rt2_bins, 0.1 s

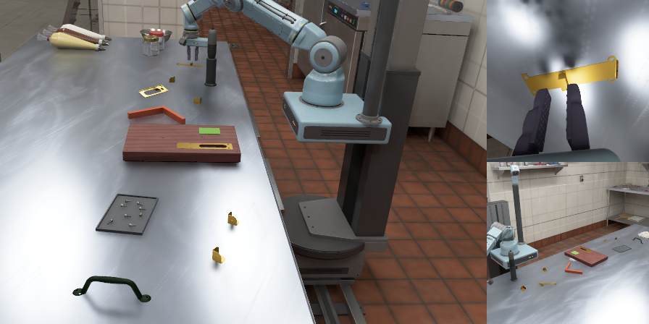R 539 -466 35, 0 0 -100, 99 -17 0, 20. Base. Camera 566 1741 586, -12 -90 -43, -99 10 7

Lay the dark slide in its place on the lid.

0 128 128 126 128 128 128 185 128 128 128
